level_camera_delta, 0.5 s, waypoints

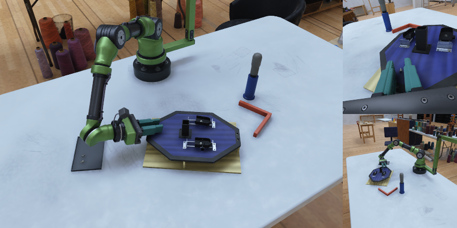R -54 703 697, 89 23 39, 40 0 -92, 20. Camera 768, -1 68 73, 100 1 0

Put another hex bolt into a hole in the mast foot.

R500500500500500500480
